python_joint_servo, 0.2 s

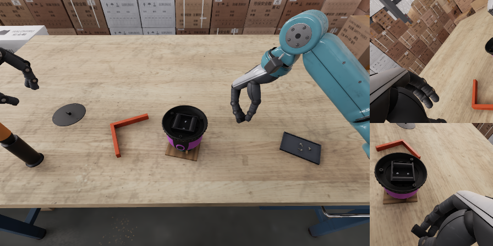R joints 72 31 -43 94 71 -102 17, 520 -159 136, -43 -5 -90, 73 56 -38, 9, tips 15 33 124, 25 56 126, 7 57 125. L joints 64 92 -36 124 91 -54 11, 480 340 253, 18 -8 -98, -89 41 -20, 30, tips 15 -24 124, 24 -69 125, 7 -69 125. Torso joints 208. Base. Head 0 50. Camera 188 0 497, 64 0 -77, 0 -100 0
right.servo_j([1.253, 0.539, -0.747, 1.641, 1.234, -1.784, 0.291])
right.gripper.move(0.009)
right.move_thumb(0.015, 0.033, 0.124)
right.move_index(0.025, 0.056, 0.126)
right.move_middle(0.007, 0.057, 0.125)
left.servo_j([1.120, 1.602, -0.626, 2.172, 1.595, -0.948, 0.194])
left.gripper.move(0.030)
left.move_thumb(0.015, -0.024, 0.124)
left.move_index(0.024, -0.069, 0.125)
left.move_middle(0.007, -0.069, 0.125)
torso.move(0.208)
base.move(0.000, 0.000, 0.000)
head.move(0.001, 0.871)

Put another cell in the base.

right.servo_j([1.281, 0.464, -0.769, 1.608, 1.255, -1.769, 0.185])
right.gripper.move(0.000)
right.move_thumb(0.017, 0.045, 0.121)
right.move_index(0.022, 0.049, 0.123)
right.move_middle(0.006, 0.051, 0.122)
left.servo_j([1.119, 1.603, -0.626, 2.172, 1.596, -0.947, 0.193])
